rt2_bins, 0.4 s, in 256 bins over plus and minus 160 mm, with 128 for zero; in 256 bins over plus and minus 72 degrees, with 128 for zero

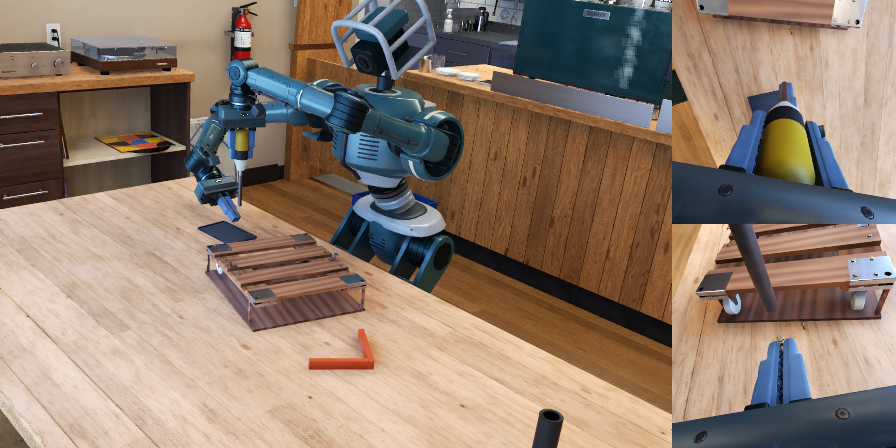R 420 -126 97, 1 86 -51, 100 0 0, 2. L 420 -106 276, -1 -1 -100, 92 -38 -1, 35. Base. Camera 1506 1363 803, -65 -66 -36, -73 68 8

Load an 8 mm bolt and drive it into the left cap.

0 128 128 128 128 128 128 255 127 125 122 128 128 128 255 128 128 128
